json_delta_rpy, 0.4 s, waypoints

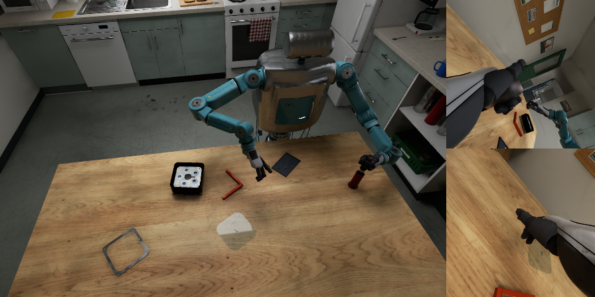R 480 -288 901, 0 2 -100, 97 25 0, 0, tips 65 96 80, 23 80 105, 5 84 111. L 508 177 975, -39 -87 31, -88 45 14, 0, tips 66 -96 78, 21 -30 72, 5 -31 64. Base. Camera 1194 -510 1902, -66 7 -75, 13 99 -3

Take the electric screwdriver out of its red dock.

{"right": {"position": {"x": -0.4, "y": -0.3, "z": 0.2}, "thumb": {"thumb_x": 0.0, "thumb_y": 0.1, "thumb_z": -0.1}, "index": {"index_x": 0.0, "index_y": -0.1, "index_z": 0.1}, "middle": {"middle_x": 0.2, "middle_y": -0.8, "middle_z": 0.6}}, "left": {"position": {"x": -0.6, "y": -0.8, "z": 48.2}, "rotation": {"roll": 0.4, "pitch": -0.1, "yaw": 0.1}, "thumb": {"thumb_x": -1.3, "thumb_y": 0.1, "thumb_z": 1.1}, "index": {"index_x": 1.1, "index_y": -2.0, "index_z": -7.0}, "middle": {"middle_x": 0.5, "middle_y": -3.2, "middle_z": -5.8}}, "base": {"forward": 0.0, "left": 0.1, "turn_left": 0.0}}
